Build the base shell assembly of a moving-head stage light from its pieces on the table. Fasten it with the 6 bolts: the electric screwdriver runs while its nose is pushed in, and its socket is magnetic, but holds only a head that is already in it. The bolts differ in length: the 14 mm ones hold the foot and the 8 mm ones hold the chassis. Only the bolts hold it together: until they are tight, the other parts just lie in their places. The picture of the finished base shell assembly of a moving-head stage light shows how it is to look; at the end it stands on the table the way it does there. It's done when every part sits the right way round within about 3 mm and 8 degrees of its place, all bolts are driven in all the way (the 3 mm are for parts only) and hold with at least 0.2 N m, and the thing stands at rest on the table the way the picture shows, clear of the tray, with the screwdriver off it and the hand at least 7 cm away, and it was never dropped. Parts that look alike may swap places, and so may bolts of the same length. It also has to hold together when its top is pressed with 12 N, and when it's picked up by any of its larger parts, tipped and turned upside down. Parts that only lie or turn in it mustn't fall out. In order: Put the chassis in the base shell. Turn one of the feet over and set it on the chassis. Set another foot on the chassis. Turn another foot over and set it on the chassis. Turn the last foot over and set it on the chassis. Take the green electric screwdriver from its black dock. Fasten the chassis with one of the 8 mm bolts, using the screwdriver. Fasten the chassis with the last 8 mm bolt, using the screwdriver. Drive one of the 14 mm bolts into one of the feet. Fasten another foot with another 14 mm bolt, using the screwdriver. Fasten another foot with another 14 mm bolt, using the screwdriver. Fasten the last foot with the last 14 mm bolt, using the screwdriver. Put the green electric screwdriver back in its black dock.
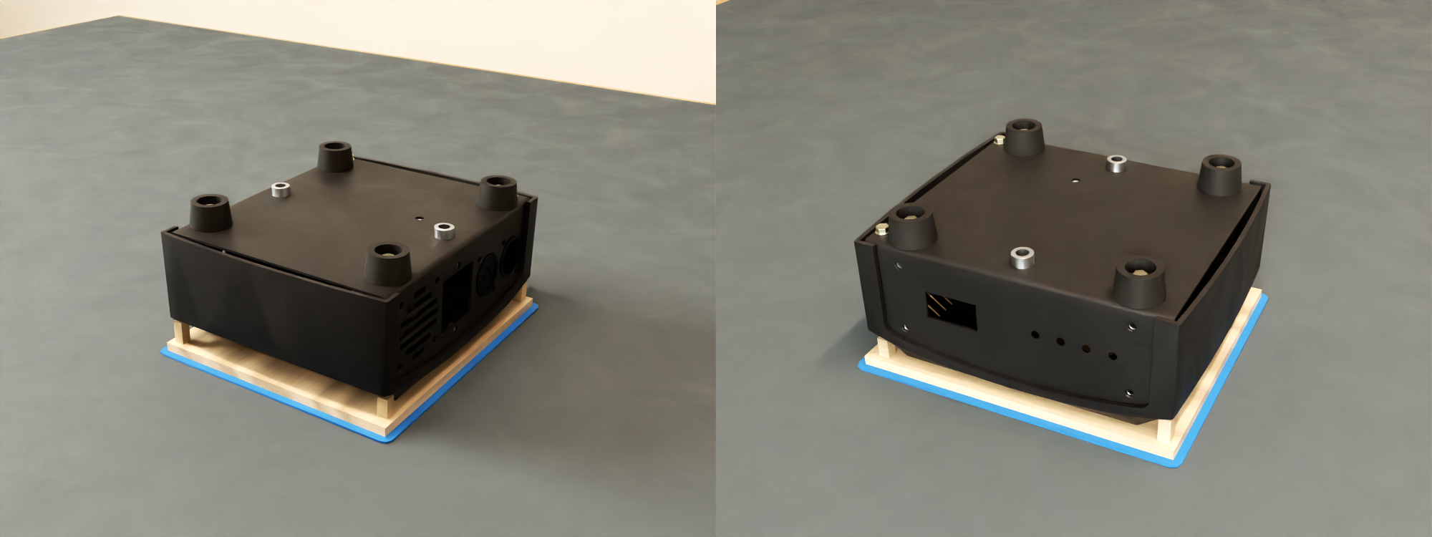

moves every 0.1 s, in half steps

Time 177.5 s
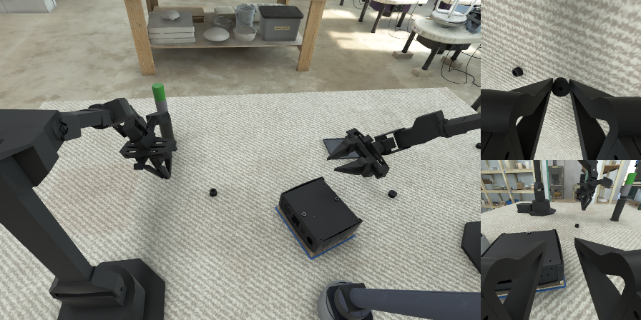C546 R564627363410526465462495593035 L456641368531595495411531533021

R448460540484528537500 L649462515495488447500
R461464530489520528500 L649464515496486445500
L648464512496486445500
R487478512498506512500 L649466509493486446500
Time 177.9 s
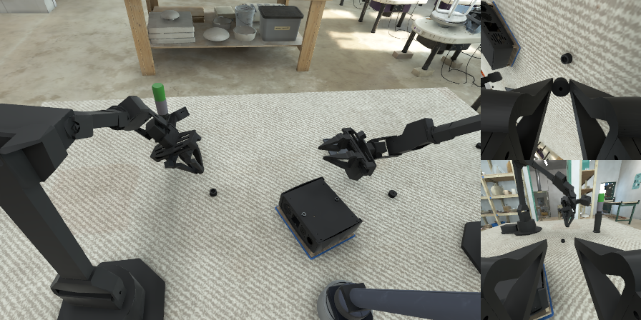C546 R557623369403506479479500598035 L482636369561579494424560525021

L648466506493486446500
L650464505491486445500
L651460509494486444500
L651456516494484444500
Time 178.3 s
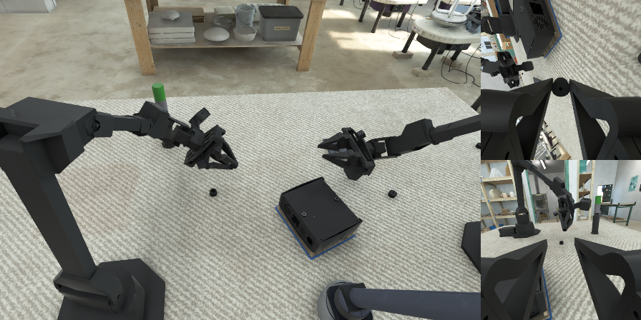C546 R556623370402505480480500598035 L506631370582558496444581517021

L651452516496486443500
L651450516495486442500
L651448514495486442500
L649448513495486442500
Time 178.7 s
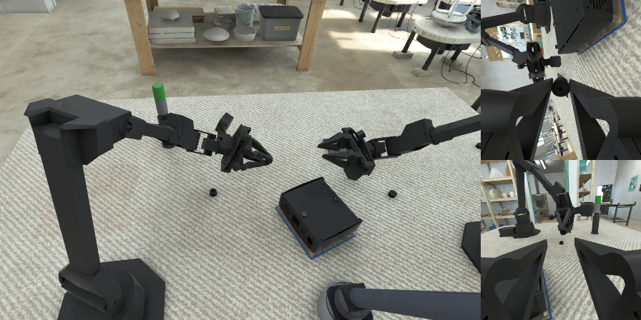C546 R556623370402505480480500598035 L529626371595531501469595510021

L639450511495486447500
L624454512495488451500
L596460512496490460500
L567466511499494470500
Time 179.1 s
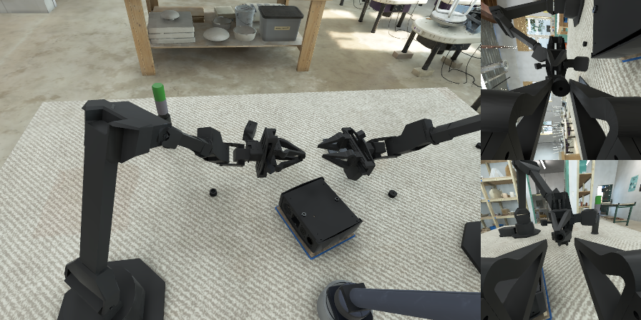C546 R556623370402505480480500598035 L550622371600506506494600505021

L539470511
L520474510
L510478508503498493500
hold
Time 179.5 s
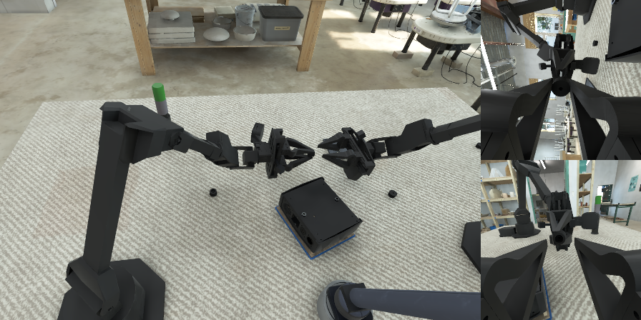C546 R556623370402505480480500598035 L554620372600500508500600504021

hold
hold
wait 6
R491482501502500505503
R487472501504502506500
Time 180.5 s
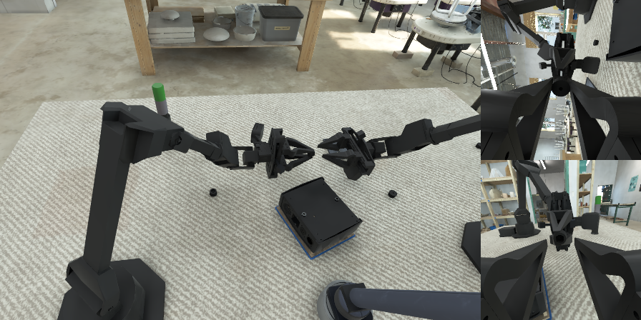C546 R556623370402504480480500598037 L554620372600499508500600503021

R481468499506504507495
R471478497505504504500
R467484498504504501500
R465486497
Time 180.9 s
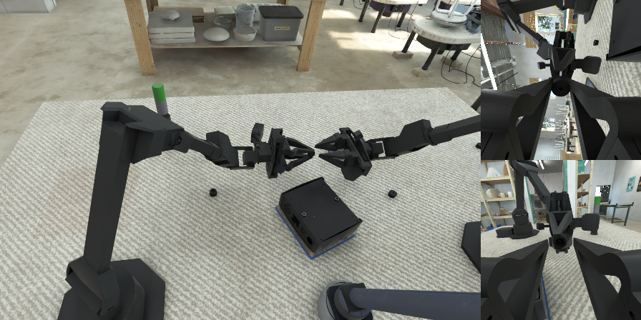C546 R553622369402505482482500598032 L554620372600499508500600503021

R468488498
R474488501501502503500
R480486503500502504503
hold
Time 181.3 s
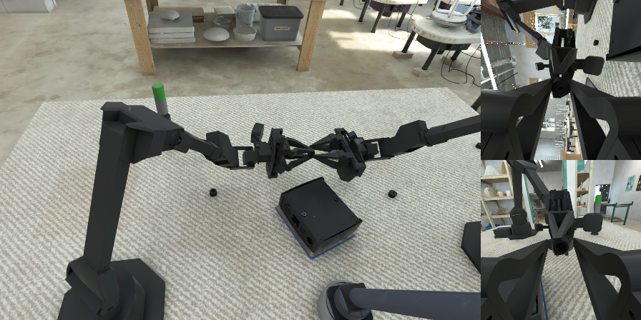C546 R550623368402505482482500598032 L554620372600499508500600503021

R490486503501502503497
hold
hold
hold
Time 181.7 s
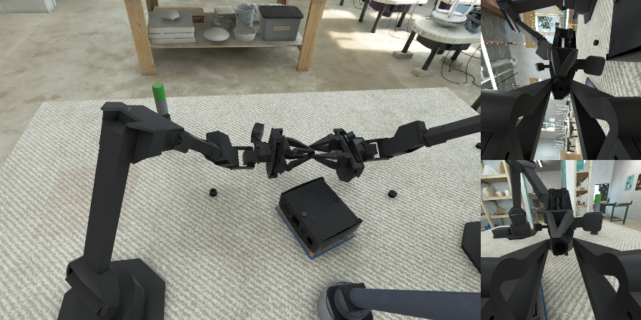C546 R549623369402506483483500599030 L554620372600499508500600503021

R495482502500500504485
hold
R495482502
hold
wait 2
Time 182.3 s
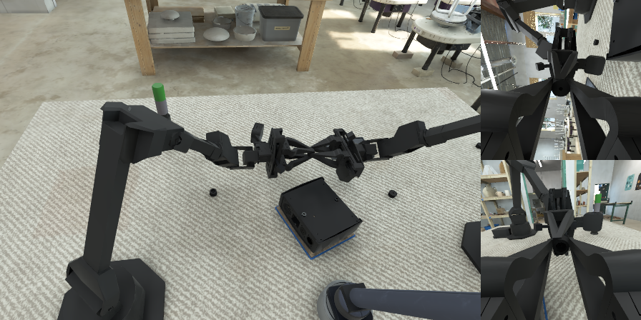C546 R549623368402506483483500599020 L554620372600499508500600503021

R495482502500500504490
hold
hold
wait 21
L506482500504500495514
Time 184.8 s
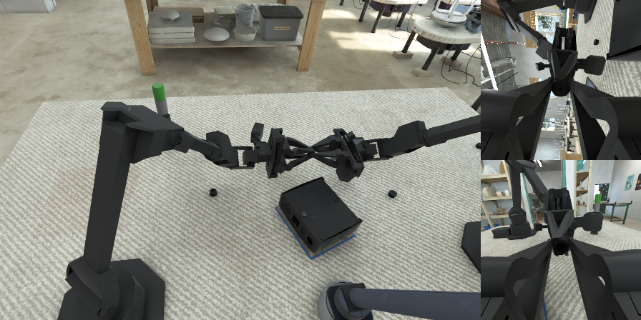C546 R549623369402506483483500599020 L554620373600499509500600503021

L506482500504500495511
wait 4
R495482502502500505500 L502482501
R502476501 L494476500
R508468501504500506500 L484470498506500496505
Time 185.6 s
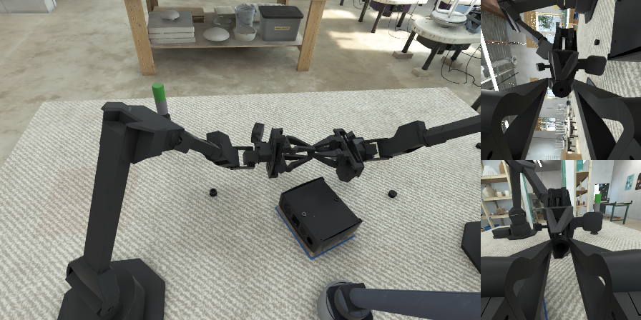C546 R549623369402506483483500599020 L554620372600499509501600504032

R517468500505500504500 L467470496
R526468499504502500500 L452468496507500498500
R533470492504504489500 L438472495508502507500
R538476480506506474500 L425484494508504518500
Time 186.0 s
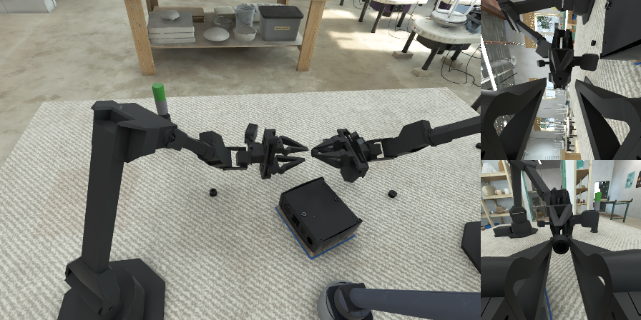C546 R552623368402509483484501599020 L548621371600501508499600504037

R538480468508508458500 L417496493510508536500
R536484458511510444500 L410506493513512550500
R531480454512510440500 L408510494518514563503
R525476458515510444500 L407514496523516569500
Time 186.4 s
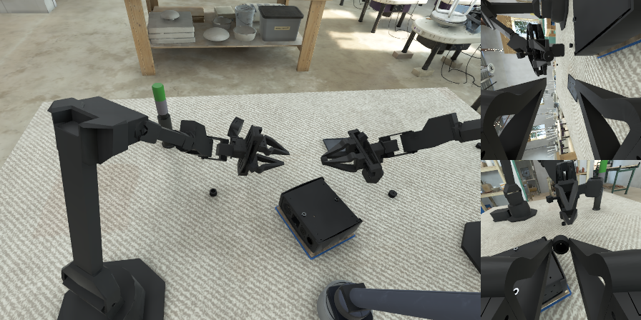C546 R558624363407534488489505599020 L537624370598521503479598505037

R521474469516510453500 L406516498525518574497
R516474476518508460500 L405518497524518576500
R510470480517506468500 L405516502524520576500
R508468479516502470500 L405516502526520577500
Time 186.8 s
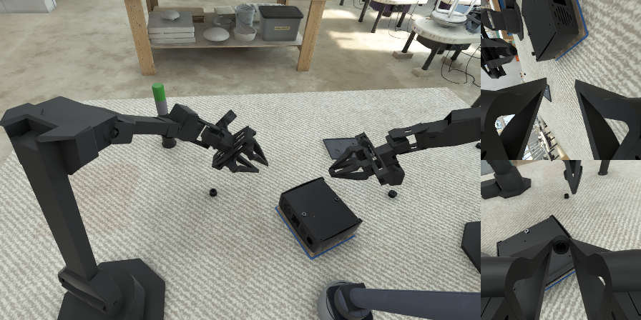C546 R563625356423564495498506600020 L520631368577564496438576516036

R507468477516502470500 L405516502524522576500
R508470475515502467500 L407516502525522574500
R510480468513500460500 L409514501523522573500
R515492463511502449500 L409514501523522573500
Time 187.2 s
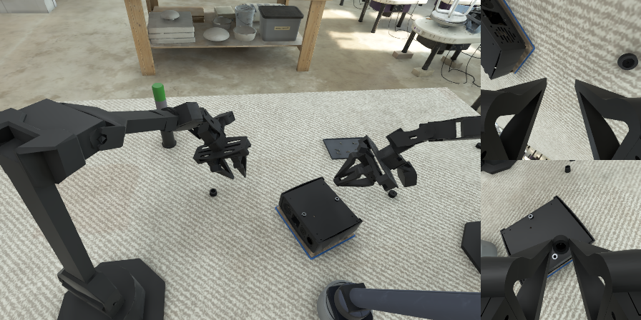C546 R565626352439579499503504600020 L504639366542590495414542529036

R519496458511504440500 L413520498517522571500
R524504456512506432500 L420526495513522565500
R524506454512506432500 L439520496510518551500
R523508457510508435500 L457518496507512537500
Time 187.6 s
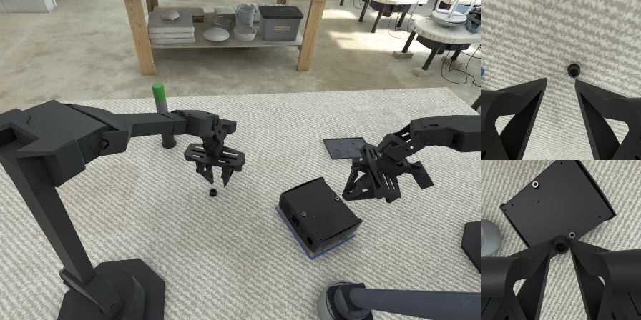C546 R569628345467594503508500600020 L491643365509600498408509539036

R518510466509506450500 L474510496
R512514475506504464500
R506514485504502480500
R503514493502502490500 L498498499501502503500
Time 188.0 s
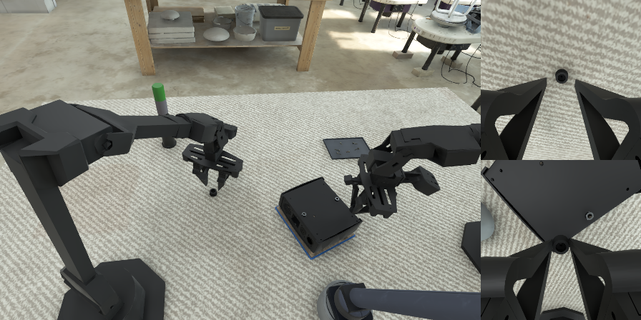C546 R573632339498600507510494599020 L487645365497600500409497542036

R499508497 L500498500
hold
hold
hold
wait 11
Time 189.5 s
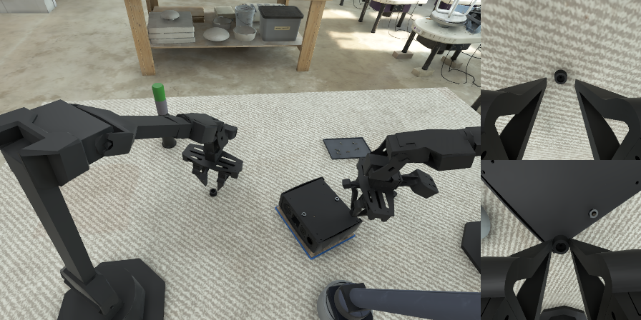C546 R573634338500600507511493599020 L487645364496600500410497543036

R496496499
R496498499501498503500
R496502499
R496506499
R496510499500496504500
R496510499
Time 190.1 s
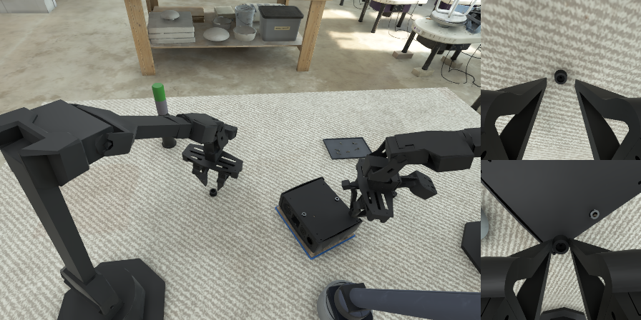C546 R573635338499600507510493599020 L487645364496600500410497543036

R496508499
R496506499
hold
hold
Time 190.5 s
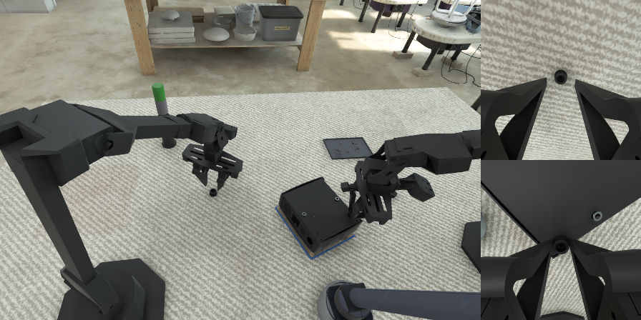C546 R573636338499600507509493599020 L487645364496600500410497543036

hold
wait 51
R498498499501498503514 L504498501
R498498499501498503509 L503504503
L503512503501500498497
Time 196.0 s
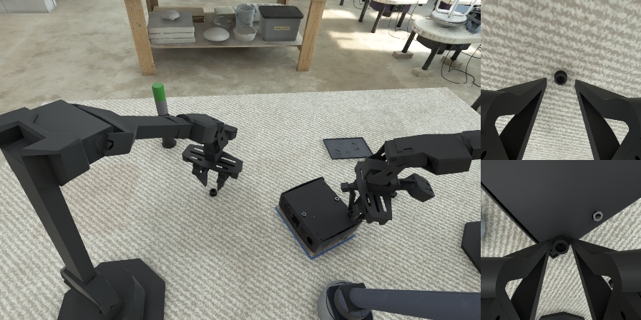C546 R573637338498600507509493599031 L487646364496600500410496543036

L503522503
R494486500500500504500 L503530503501500496500
R491468501502500507500 L501532503
R491452507 L501528503501500498497
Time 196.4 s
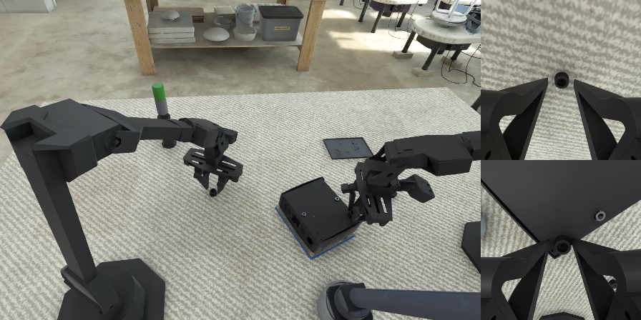C546 R573637338498600507509493599029 L487650365497600500410497543033

R491438507501502509500 L499520502
R498430512500504511500 L499512502
R515428517501510509500
R536430529499516508503 L499500502503500499486
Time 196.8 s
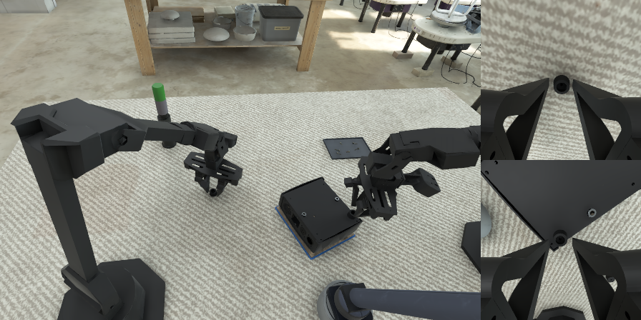C546 R574632339498600507510493599029 L487653365497600500410497543030

R561434543500524506500
R583450558500530506505
R600468569500534506500
R607490574500536506500
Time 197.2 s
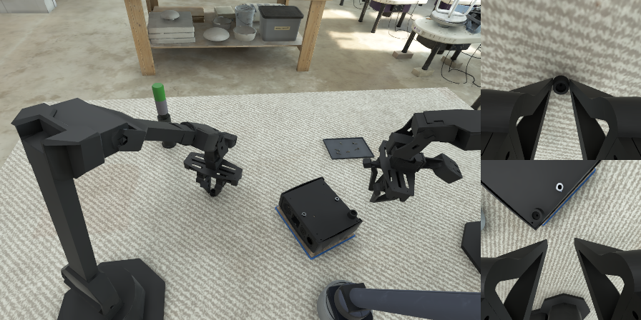C546 R586626347499600507524494597034 L487653365497600500410497543020

R608512576500538504500 L501498503501500498490
R606532576500538504500
R603550572500536504500
R597564566501532503505
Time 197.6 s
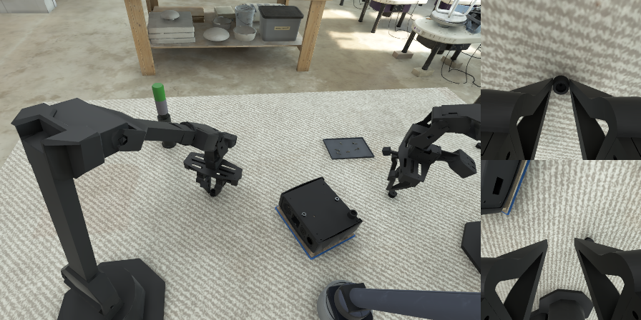C546 R603631359500600506544494590034 L487653365497600500410498543020

R585572557500526500500
R568568546500520500500
R547554533500514500497
R531538521
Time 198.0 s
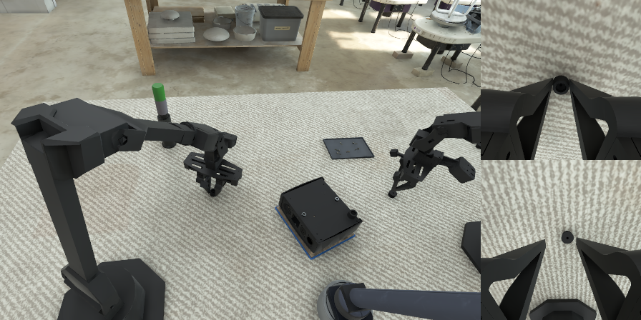C546 R616643367502600506555494583039 L487653365497600500410498543020

R515520510500504500500
hold
hold
hold
hold
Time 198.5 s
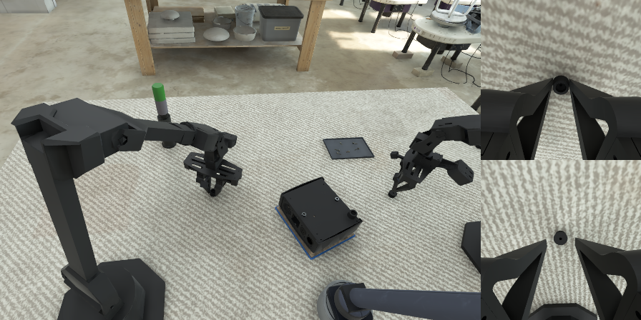C546 R618645368502600505557494582036 L487653365497600500410498543020

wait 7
R500500504502500501500
hold
hold
hold
R499498502
hold
hold
hold
L501494503503500499500
L505478508505500498500
L510460513508500497500
L513442511508504497500
L524422511508508495500
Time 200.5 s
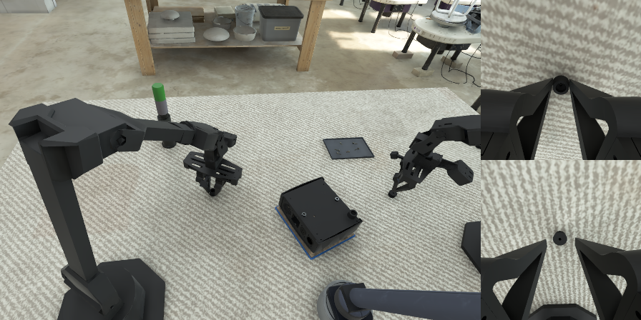C546 R618646368502600506557494582036 L487652365497600500410497543020

L539406504508518495500
L557396496508530497500
R499498502 L582388487508544497500
L603388478506556496500
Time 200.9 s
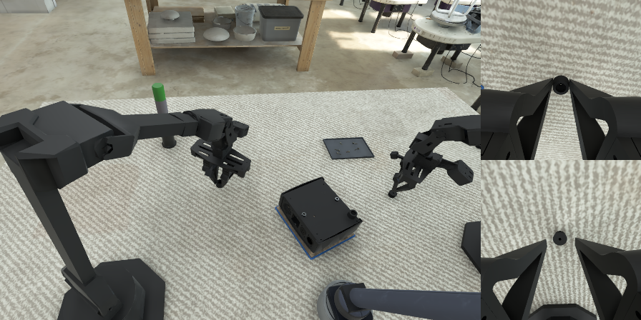C546 R618646368502600506557494582036 L494640363497600501417497555020

L620402472503564497500
L631418467501570498500
L639438464501574498500
L642460461501576498500
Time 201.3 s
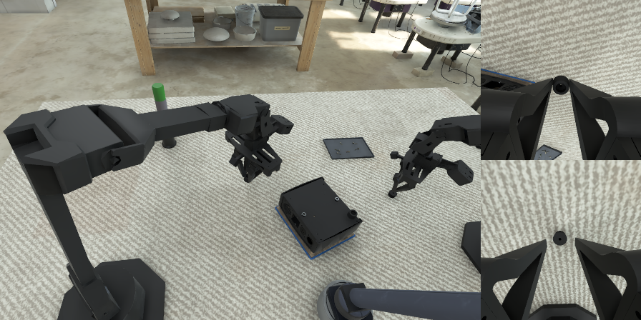C546 R618646368502600506557494582036 L510629359497600502440497580020

L639478464501574498500
L628496468501568498500
L604512476501554496500
L579520484503540497500
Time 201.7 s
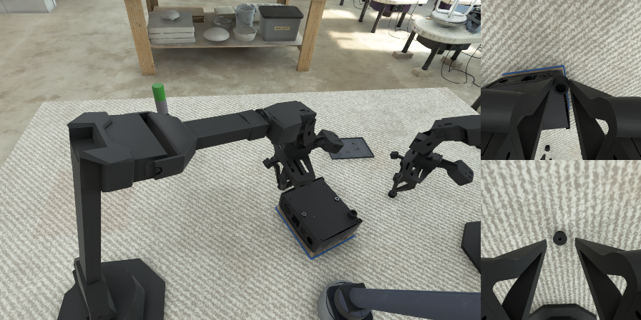C546 R618646368502600506557494582036 L532628352497600502481498598020

L547522490501524496500
L524518494501512498500
L511508500
hold
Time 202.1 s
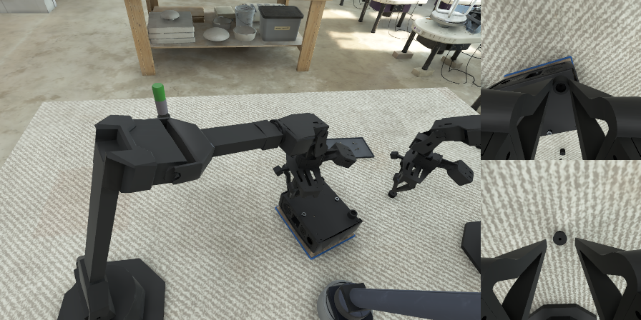C546 R618646368502600506557494582036 L537633350497600502491498600020

hold
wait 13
L504496501
L502498501
L502504501501500498500
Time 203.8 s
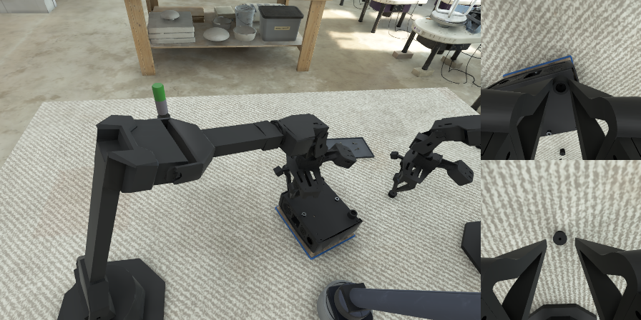C546 R618646368503600506557494582036 L538633350497600502491498600020

L502508501
L503510499
L503510499
L501508498
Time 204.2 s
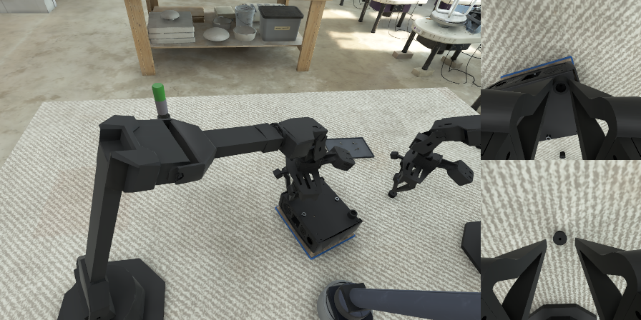C546 R618646368503600506557494582036 L538635350497600502491498600020

hold
L503500499
hold
hold
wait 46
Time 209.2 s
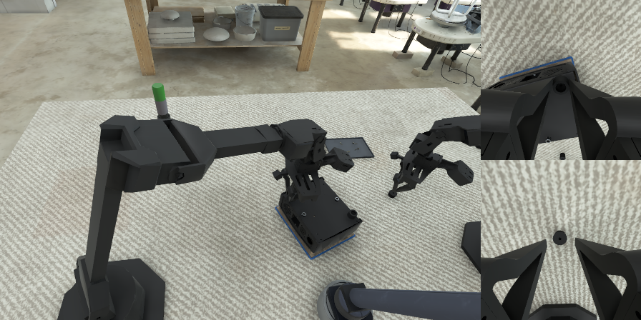C546 R618646368503600505557494582036 L537636350497600502491498600020

R497496503502502501503 L503496499500498500514
R497500501502500501500 L503496499500498500509
R497506501502500501495
R496516499
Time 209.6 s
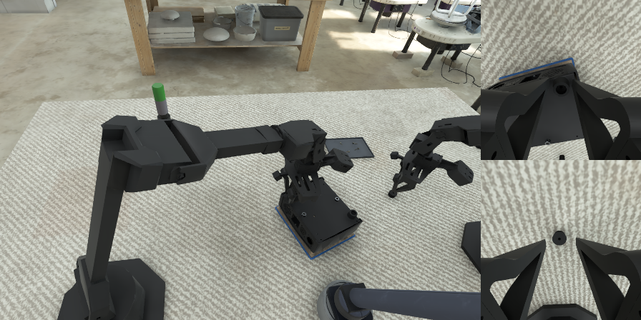C546 R618646368503600506557494582038 L537637350496600501490498600029

R497526497499498502497
R498530495 L507478503504500495500
R497530497 L511458504505502491500
R497526497 L513442505506502490500
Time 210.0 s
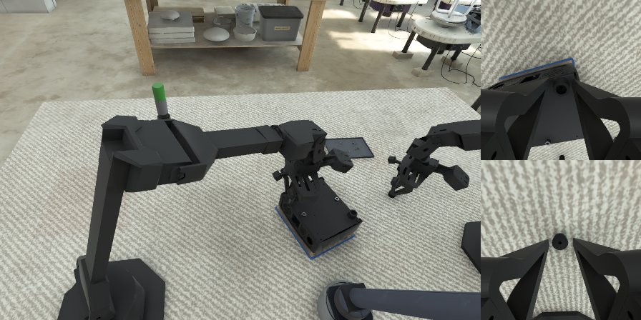C546 R618650367502600505557494582031 L537637350496600501490498600029

R496520499 L513430505506500490503
R496512499 L504422501508500486500
R496506499502498501485 L491422496505500483507
L473418487506500474500
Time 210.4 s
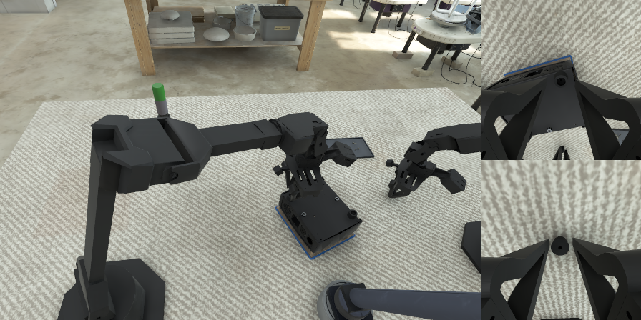C546 R618653367502600505556494582025 L537631350499600503491497600038

L450416479506500464505
L434410470508500452500
L424406464507500443500
L422412459508500441500
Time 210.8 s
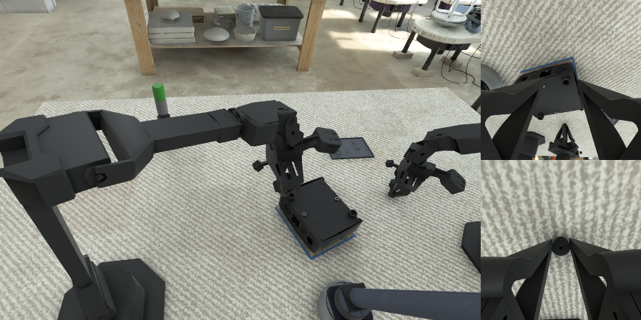C546 R618653367502600506556494583021 L528620345520598504492497600043

R498498499500500500490 L425420460507498445500
L440436466507498454500
L456450474505498465505
L474466484504498478500
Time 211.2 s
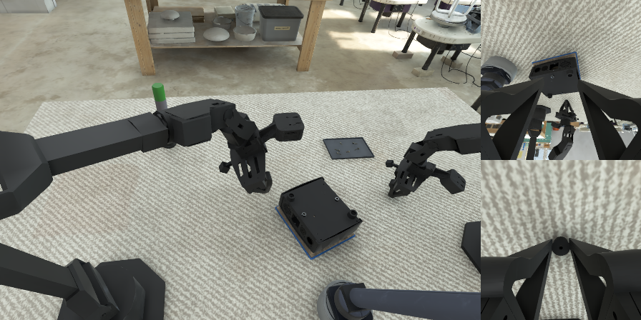C546 R618653367502600506556494583021 L517610340544590507491496600047

hold
L495484496501498492497
hold
hold
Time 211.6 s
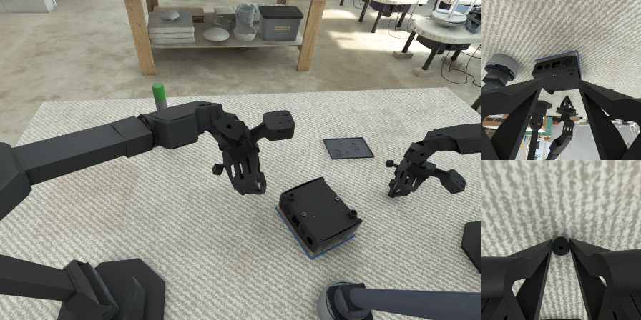C546 R618653367502600506556494583021 L516609339547588507491497600045

hold
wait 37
R496496500501500503500 L501486503
R492482503503500503500 L507486509498496493500
R488468508504500506500 L515488517490492487503
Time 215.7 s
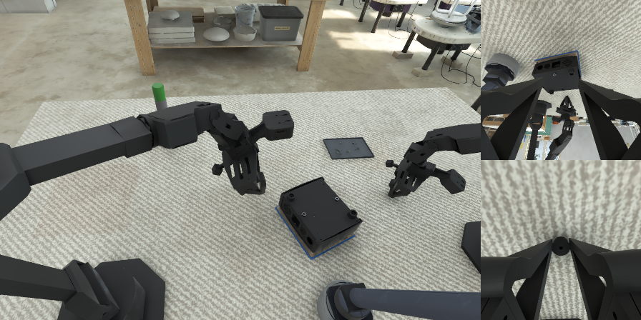C546 R618653367502600506556494583021 L516609339547588506490498600045

R484454509505500508500 L524492527476484480500
R474440511505498515500 L531496536463476473495
R454434512507496526500 L536498544449468465500
R435432513506492541500 L542500551442462460490
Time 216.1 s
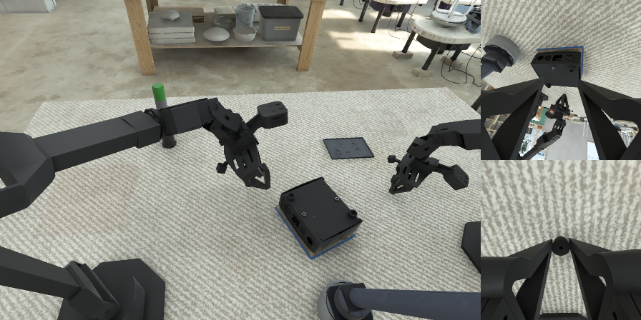C546 R616648367498600506555496583021 L519611342557582496480518596041

R410436510506486556500 L545500554438460456500
R392442507507482569500 L547500557434458455500
R382448506505482575500 L545504554432458454500
R382454506503484574500 L544508553431458456496
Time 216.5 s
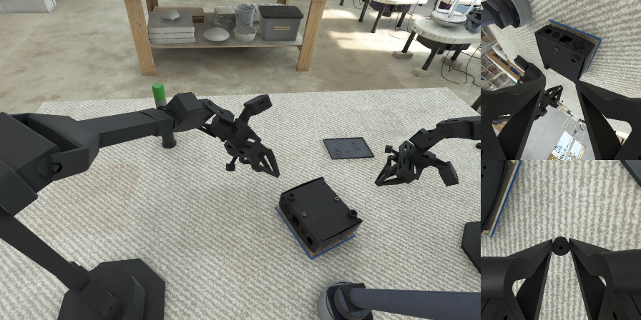C546 R601641367467594505543510590021 L525614350575564484468557576038

R391456509503488570500 L544508553431458456500
R398458509501490565500 L544508552431456456500
R403460507498492559500 L544506552431456456500
R403460505496490559500 L545506550431456456500
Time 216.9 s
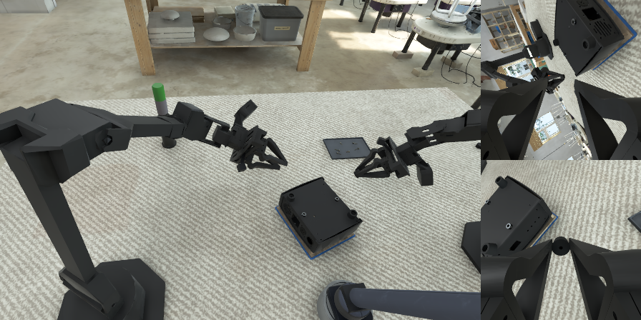C546 R584635367435576501526521594021 L532617358591538484471587540034

R397458505497488563500 L542506551433458457500
R386452505497486569500 L541508550433458457500
R376446505496484576500 L540506546439462459500
R370442508495484580500 L539504539445466464500
